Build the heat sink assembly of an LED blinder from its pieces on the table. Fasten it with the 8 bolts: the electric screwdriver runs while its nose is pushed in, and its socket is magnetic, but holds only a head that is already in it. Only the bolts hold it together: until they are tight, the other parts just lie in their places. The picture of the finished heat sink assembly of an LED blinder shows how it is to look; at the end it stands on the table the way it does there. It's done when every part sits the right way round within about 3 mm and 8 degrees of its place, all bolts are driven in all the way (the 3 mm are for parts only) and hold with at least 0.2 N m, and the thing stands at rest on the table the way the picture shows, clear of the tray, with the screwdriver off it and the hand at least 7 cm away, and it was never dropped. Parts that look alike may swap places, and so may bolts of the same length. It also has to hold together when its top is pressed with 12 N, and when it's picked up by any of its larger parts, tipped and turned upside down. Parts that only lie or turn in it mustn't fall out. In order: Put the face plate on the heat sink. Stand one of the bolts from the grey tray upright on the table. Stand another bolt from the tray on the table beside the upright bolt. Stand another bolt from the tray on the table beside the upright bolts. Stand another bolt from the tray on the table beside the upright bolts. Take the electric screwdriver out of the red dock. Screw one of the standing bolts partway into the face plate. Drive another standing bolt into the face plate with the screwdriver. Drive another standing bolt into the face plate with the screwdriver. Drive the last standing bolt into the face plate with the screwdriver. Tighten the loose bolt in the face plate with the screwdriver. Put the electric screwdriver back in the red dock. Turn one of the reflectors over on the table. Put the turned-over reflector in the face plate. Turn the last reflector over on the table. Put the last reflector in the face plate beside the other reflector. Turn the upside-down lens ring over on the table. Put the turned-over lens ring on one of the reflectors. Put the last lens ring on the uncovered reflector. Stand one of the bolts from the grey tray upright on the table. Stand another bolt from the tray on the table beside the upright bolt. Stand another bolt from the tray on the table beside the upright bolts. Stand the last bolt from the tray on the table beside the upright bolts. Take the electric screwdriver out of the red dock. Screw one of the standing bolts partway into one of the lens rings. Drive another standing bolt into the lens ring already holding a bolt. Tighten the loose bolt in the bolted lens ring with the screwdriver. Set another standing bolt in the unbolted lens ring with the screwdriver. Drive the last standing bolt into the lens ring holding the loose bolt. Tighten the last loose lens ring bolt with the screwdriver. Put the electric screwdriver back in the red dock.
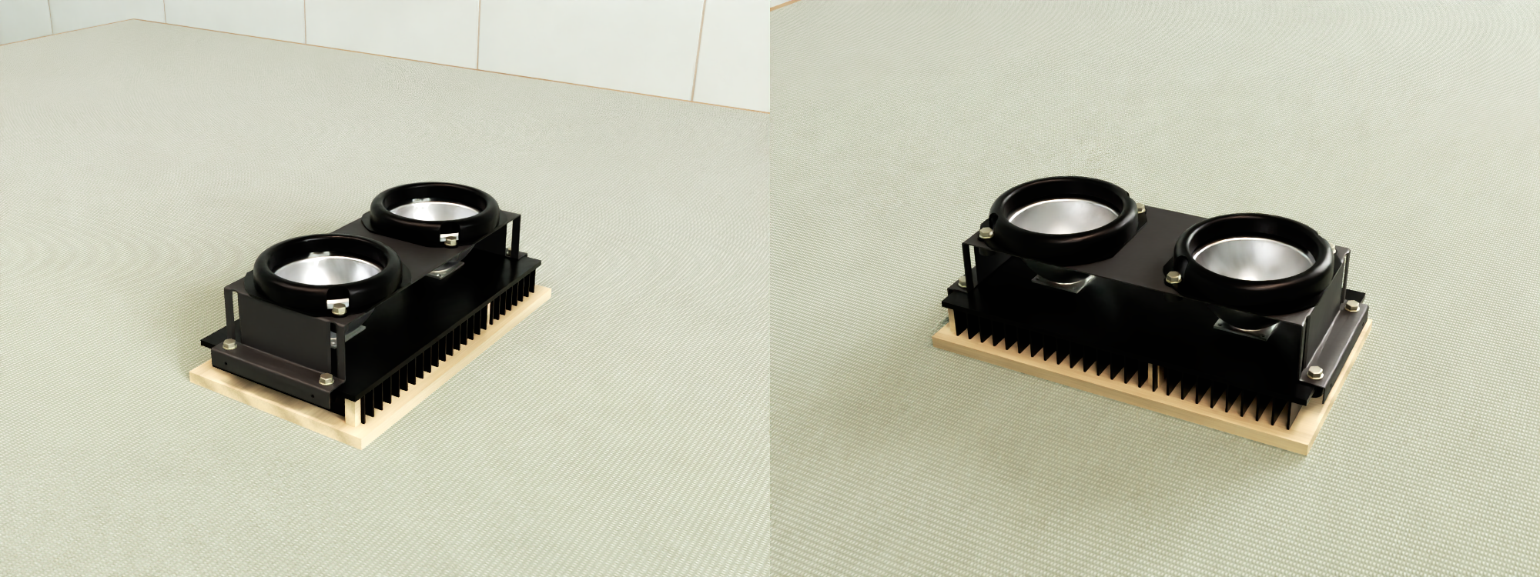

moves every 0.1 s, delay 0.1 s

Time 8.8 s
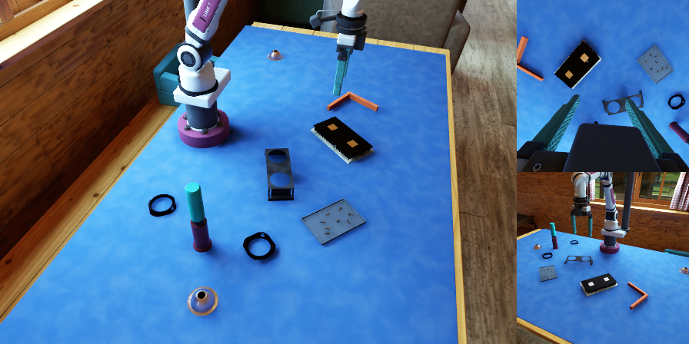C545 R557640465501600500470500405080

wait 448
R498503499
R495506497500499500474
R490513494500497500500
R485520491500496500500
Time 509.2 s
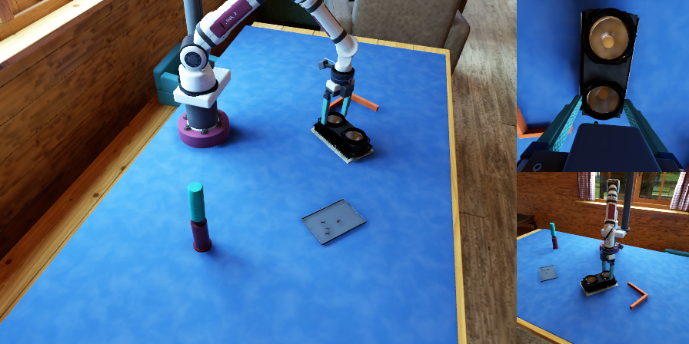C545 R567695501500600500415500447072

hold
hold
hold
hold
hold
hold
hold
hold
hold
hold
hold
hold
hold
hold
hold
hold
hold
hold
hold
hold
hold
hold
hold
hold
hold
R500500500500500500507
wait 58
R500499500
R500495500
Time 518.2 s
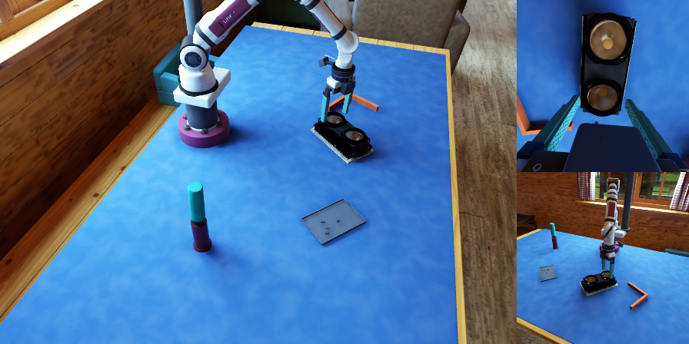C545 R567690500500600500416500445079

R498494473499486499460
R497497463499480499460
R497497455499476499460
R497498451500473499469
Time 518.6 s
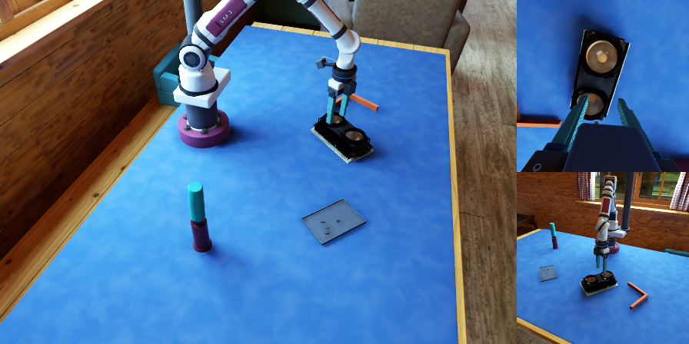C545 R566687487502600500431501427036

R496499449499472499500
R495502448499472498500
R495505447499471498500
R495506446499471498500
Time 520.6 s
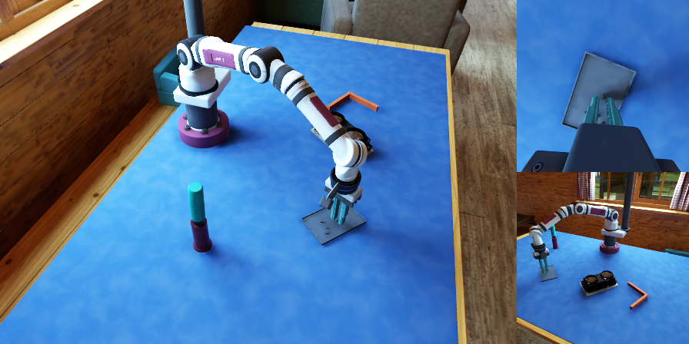C545 R557706404507599508573500431012

hold
hold
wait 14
R499501500
R499502501
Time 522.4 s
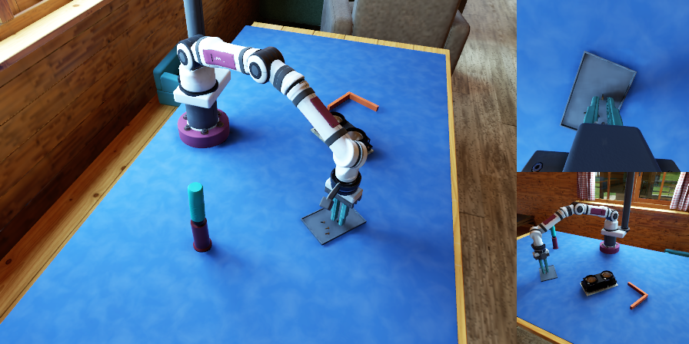C545 R557706404507600507573500431012

R499503501
R500503500
R500503499
R500503500
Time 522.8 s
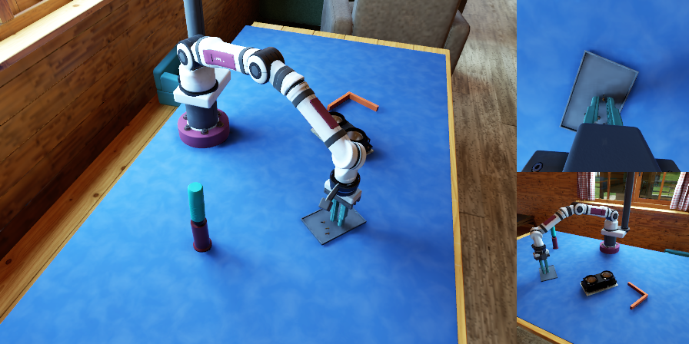C545 R557707404507600507573500431012

R500502500
R500502500
R500502499
R500500500
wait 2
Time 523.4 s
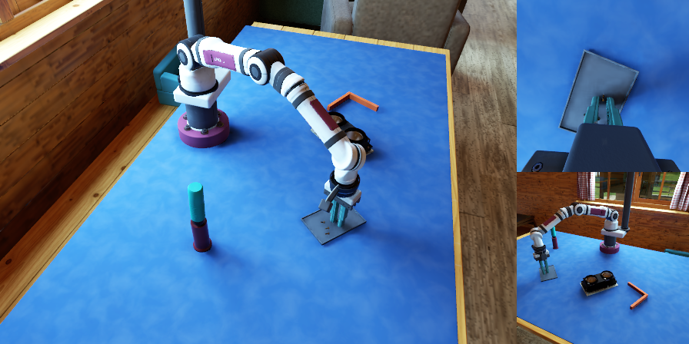C545 R557708404507600507573500431012

hold
hold
hold
R500500500500500500488
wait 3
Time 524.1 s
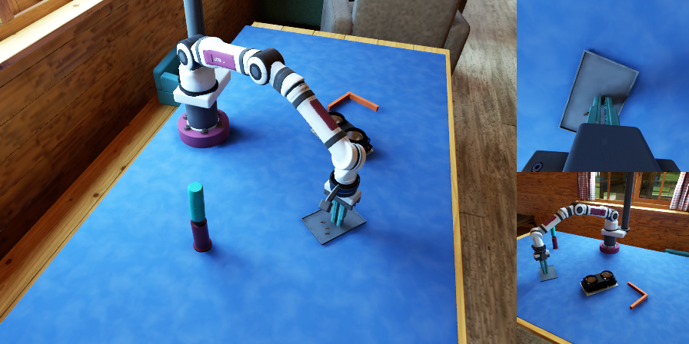C545 R557708404507600507573500431006

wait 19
R500498500
R500494500
R500490500500501500500
R501487501500503500500
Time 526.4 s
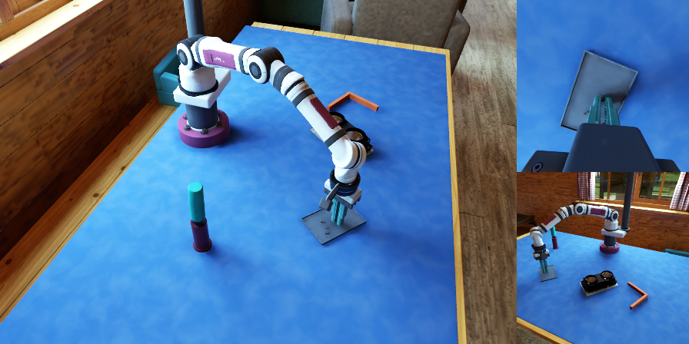C545 R557706404507600507572500431006

R501488503501506499500
R500491506502511497500
R500494509502517495500
R501494512503522495500
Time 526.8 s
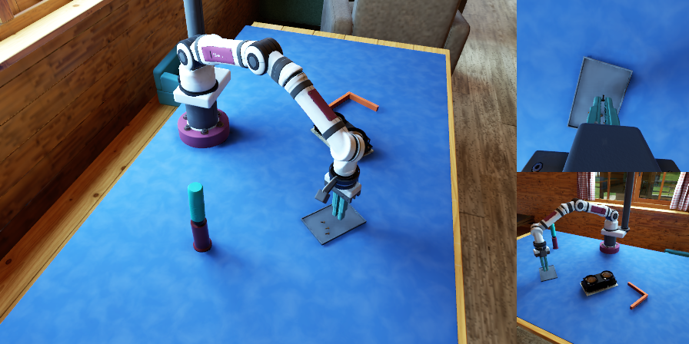C545 R557702406512599507561498420006

R501494513505525494500
R501493515507527493500
R501494515508527493500
R502495515509527494500
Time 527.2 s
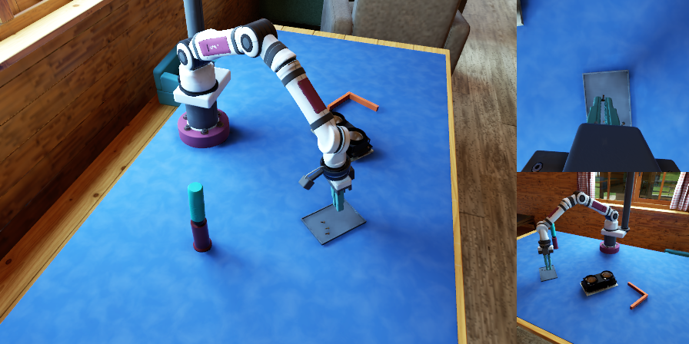C545 R558699413524597508526501404006

R502496516510527494500
R501497516510527494500
R500498515511527494500
R501498515513526494500
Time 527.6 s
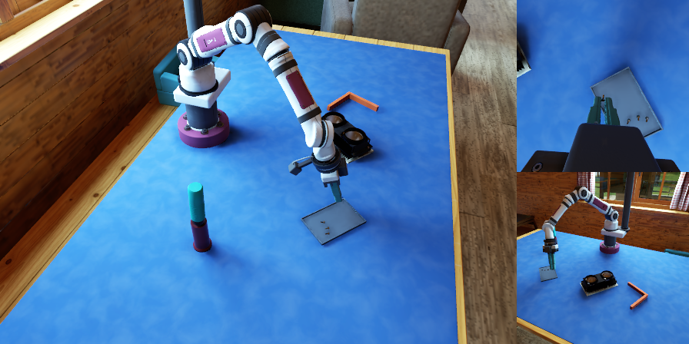C545 R559698419536593509487515402006

R502497515514526494500
R502498515515525494500
R502498515516525494500
R501498516517524495500
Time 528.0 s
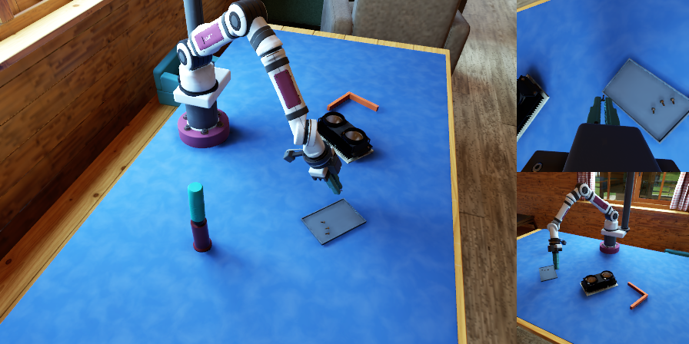C545 R560697426548587512455536419006

R501498516517524495500
R501499515518523495500
R501500515520522496500
R501500516521521496500
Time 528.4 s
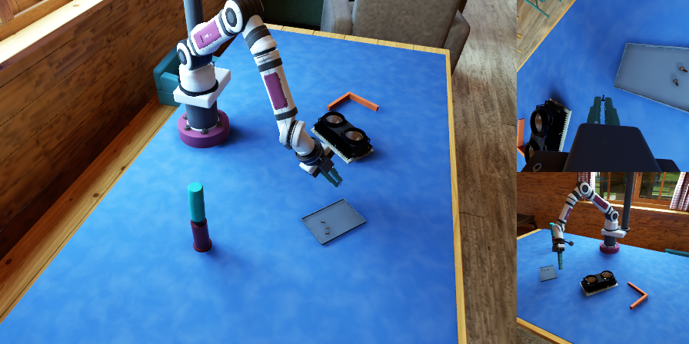C545 R561696432559580515435558450006

R501500516521521497500
R501500515522521497500
R501500515523520497500
R500500516523519497500
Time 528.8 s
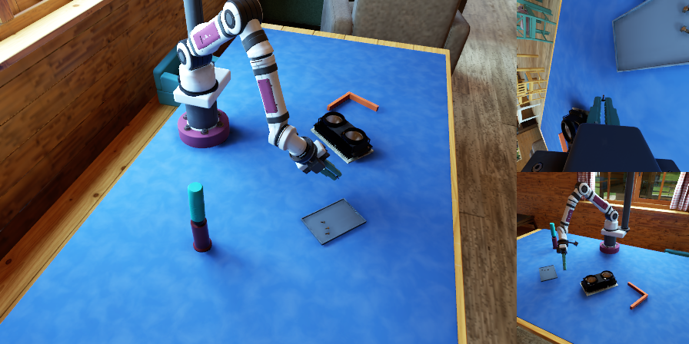C545 R561696438567571520429570493006

R500501516524518498500
R501501516524518498500
R501502516525517498500
R501502516526516499500
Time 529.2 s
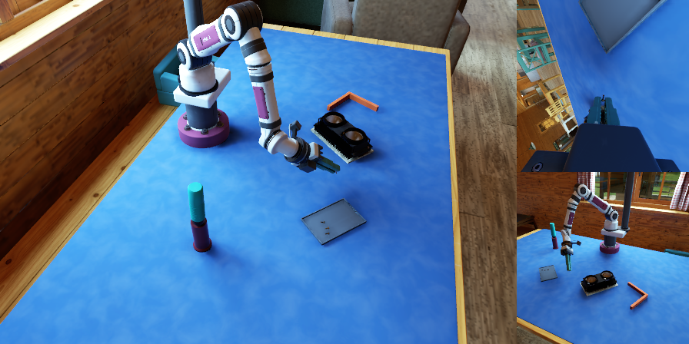C545 R562696445575561524434567536006

R500502516527515499500
R500502515527514499500
R500503515528514500500
R500504516529513500500
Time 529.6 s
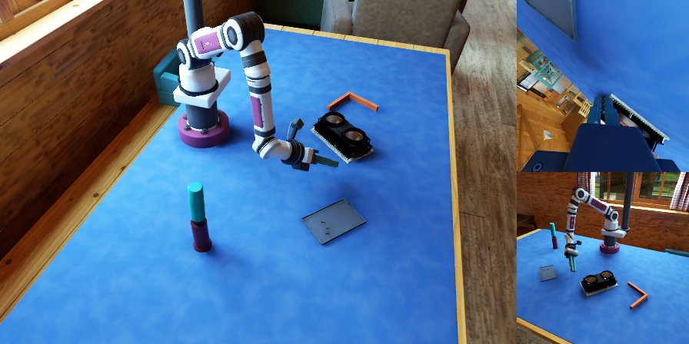C545 R562697451581550529446545572006

R500505515528511500500
R500505513526509501500
R500505511522507501500
R500506509517506501500
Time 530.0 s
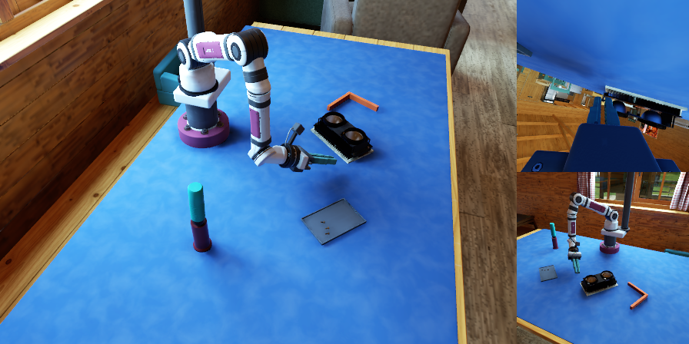C545 R562699457585539534458514590006

R500508506512504501500
R500510504506502501500
R499511502
R499509500500500500500
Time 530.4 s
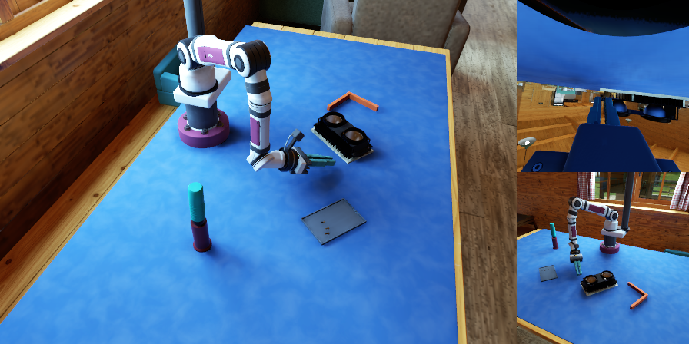C545 R562703459586536535461503592006

R500505499
hold
hold
hold
hold
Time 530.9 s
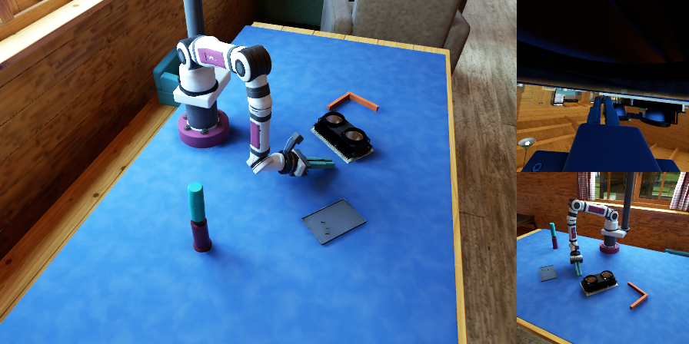C545 R562704458586536535461503592006

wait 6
R500502500
hold
R500502500
hold
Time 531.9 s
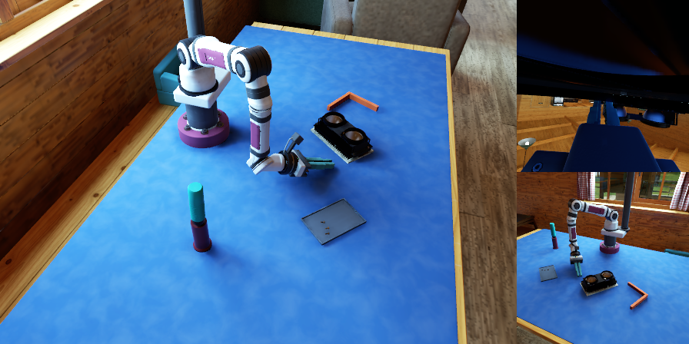C545 R562705458586536535461503592006

hold
R501500500500500500515
R501500500500500500506
R500500500
hold
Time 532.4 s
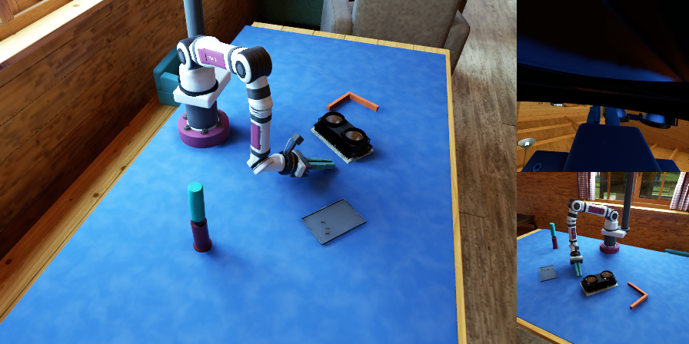C545 R562705458586536535461503592012

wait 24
R500499500
R500497500
R498493499
R497491498
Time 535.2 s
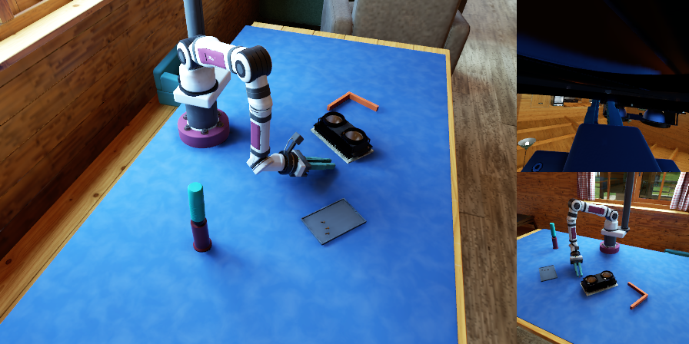C545 R562704458586536535461503592012

R496491497500500501500
R495492495499500503504
R495496491497499506500
R496499487495499509500
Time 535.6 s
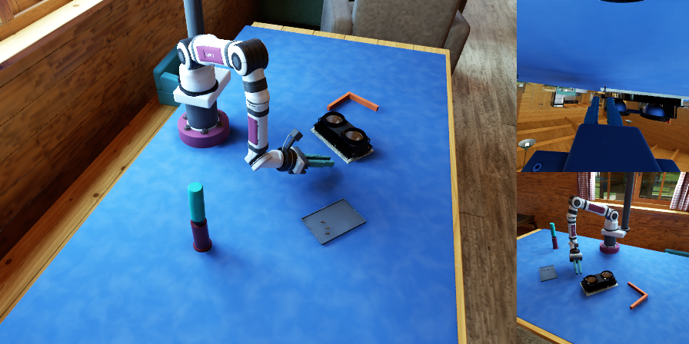C545 R560701457585539535461503592012

R495501482494498513497
R493501478493498516500
R492501476492499518500
R492501475491499519500
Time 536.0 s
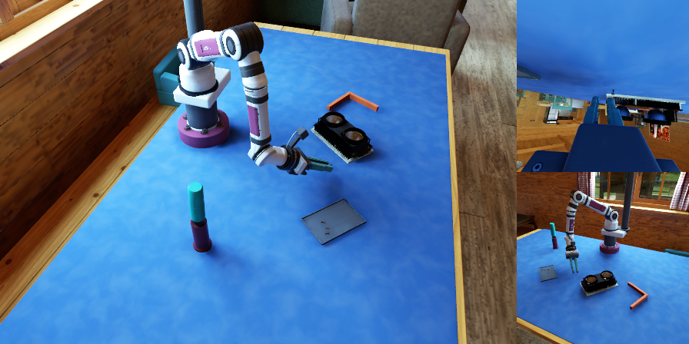C545 R557701449575558533458503591013

R492501474491498519500
R491501474491498519500
R491501474491498519500
R491500474490499519500
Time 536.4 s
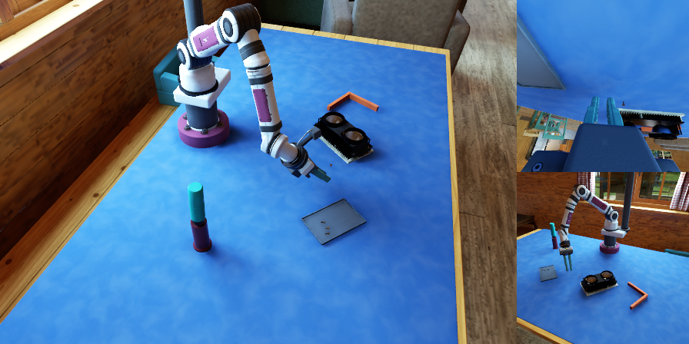C545 R553702438556579526455503589013

R492499474490499519500
R492498474491498519500
R491499473491498519500
R490499474491498519500
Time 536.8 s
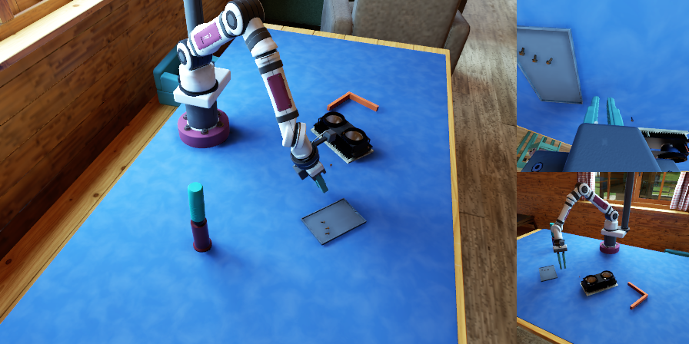C545 R550701427532593516452502588013

R490499475491498518500
R490499477491499517500
R492501481493499514500
R494502485494499511500
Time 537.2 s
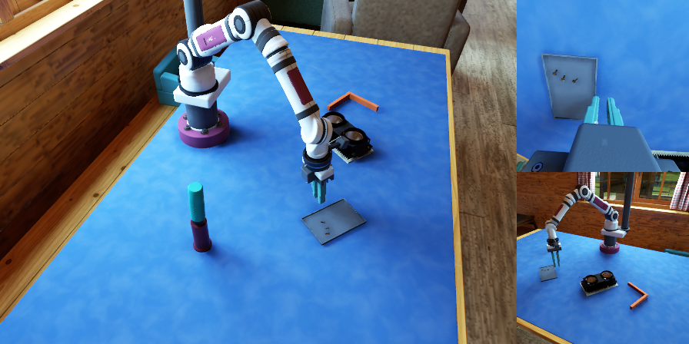C545 R546701416508600504450501587013

R496506491496499507500
R498510496498500504500
R499511499
R500508500
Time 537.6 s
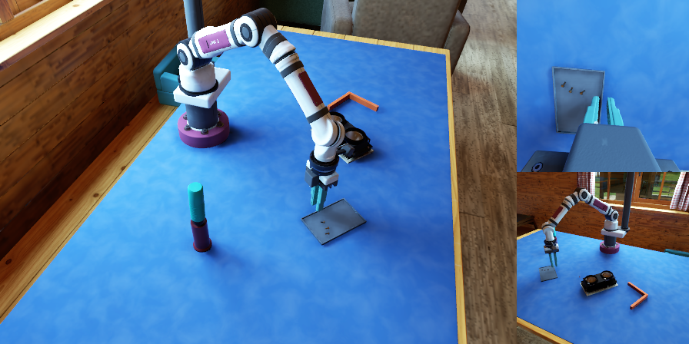C545 R545704413499600500449500586013

R500504500
hold
hold
hold
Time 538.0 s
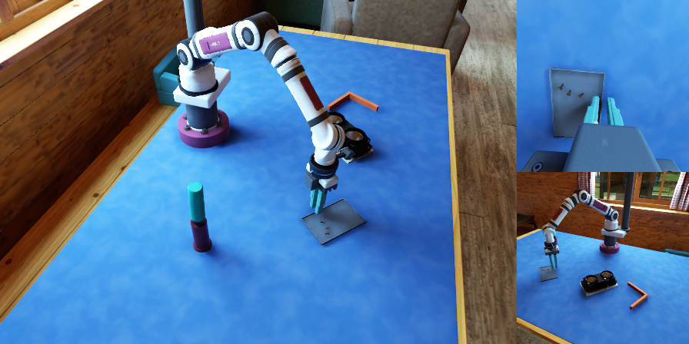C545 R545705413499600500449500586013

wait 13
R500502500
R500505500
R500506500
R499505500
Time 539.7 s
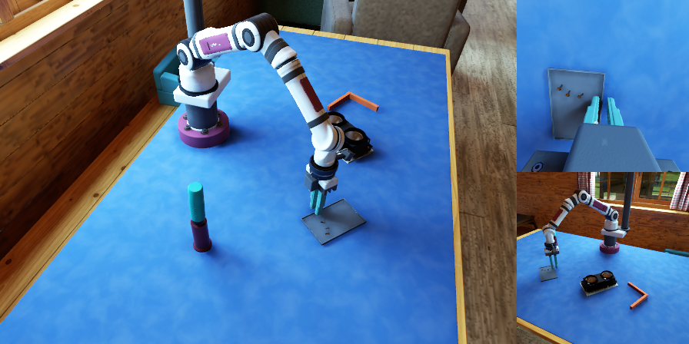C545 R545707413499600500449500586013

R499503500
hold
hold
R500500500500499500495
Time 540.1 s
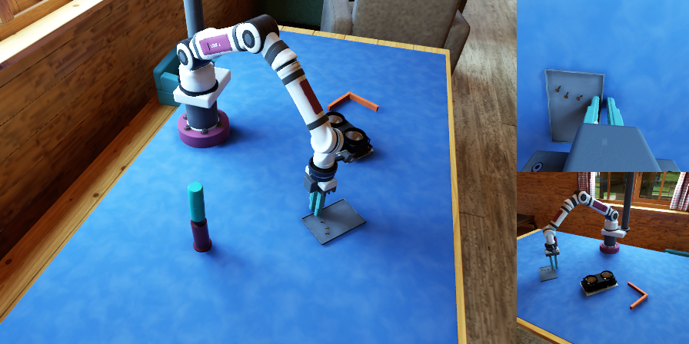C545 R544708413499600500450500586013

hold
hold
R500500500500500500497
hold
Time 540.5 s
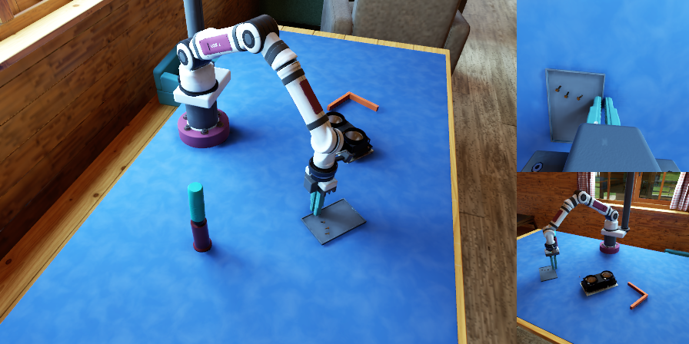C545 R545708413499600500449500586003

hold
R500500501500500501500
R500500501500500501497
hold
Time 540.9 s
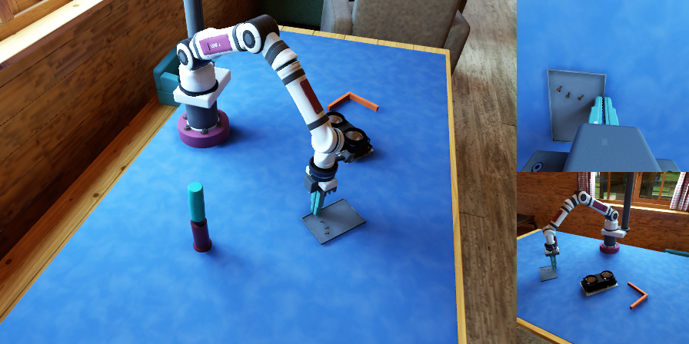C545 R545708413499600499449500586003

hold
R500500501500500500504
hold
hold
hold
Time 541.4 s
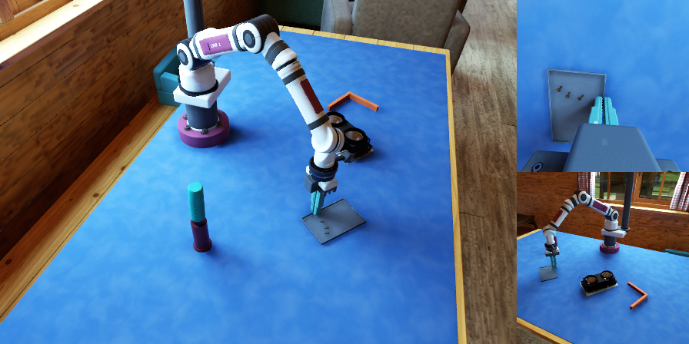C545 R545708413499600499449500586003

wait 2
R499500502
R497500503
R494500506
R491500510
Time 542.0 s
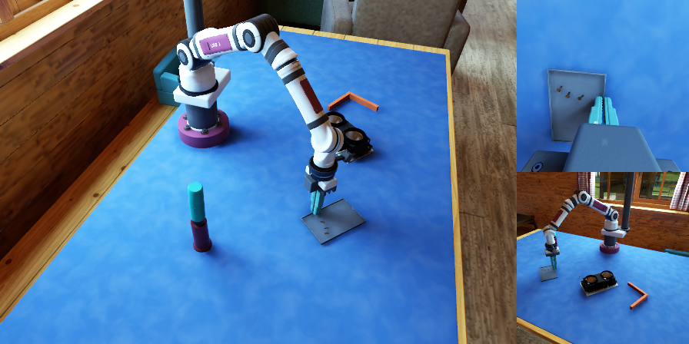C545 R544708413499600499449501586003

R487500513
R484500516
R483500517
R482500519
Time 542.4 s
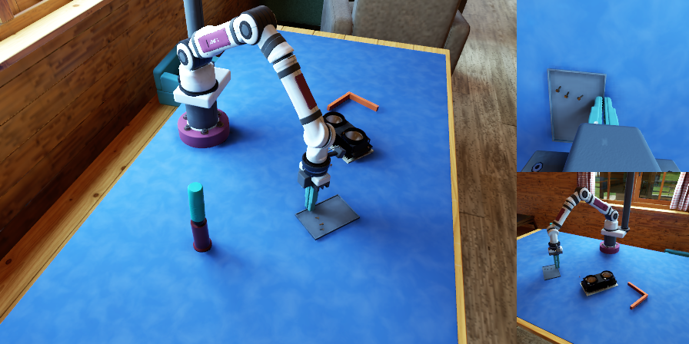C545 R540707418500600498450502586003

R483500517
R485500514
R488501512
R491501509
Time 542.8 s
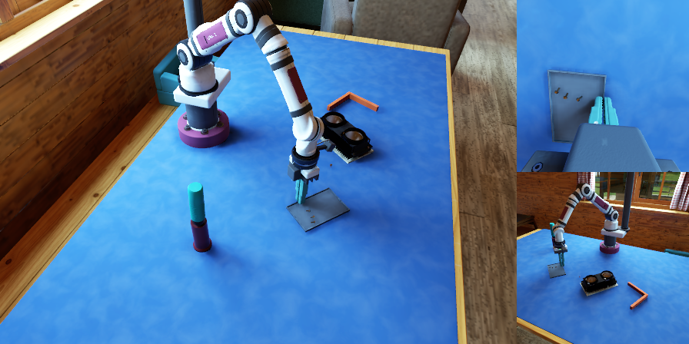C545 R534707423500600498449502586003

R494501506
hold
hold
hold
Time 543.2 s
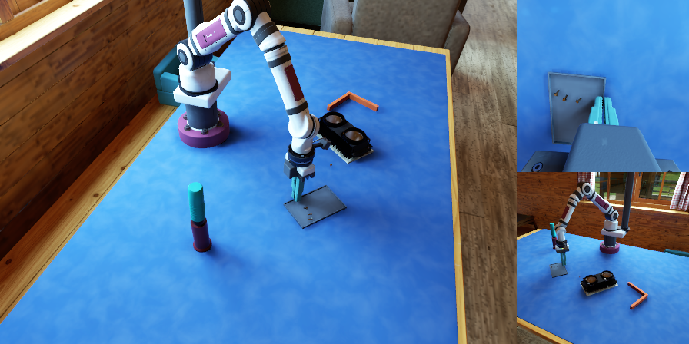C545 R532707425499600499450501586003

hold
hold
R499500502501499500515
R499500502501499500510
hold
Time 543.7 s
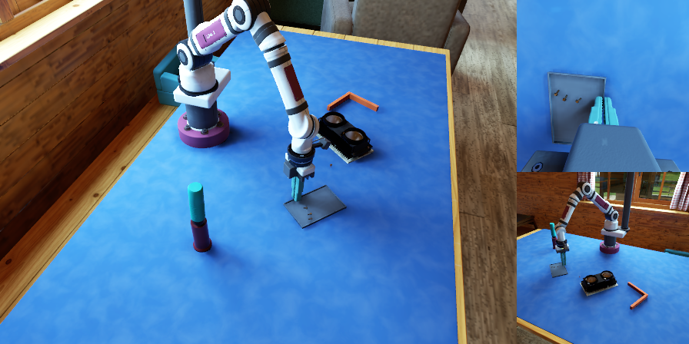C545 R532707425500600499449501586005

hold
hold
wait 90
R500498500
R500495500
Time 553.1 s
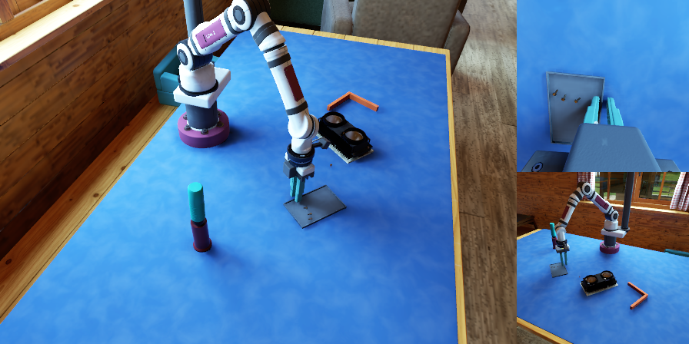C545 R532707425499600500449500586013

R500491500
R500489499500498501500
R501490497500494501505
R503495495500489500500
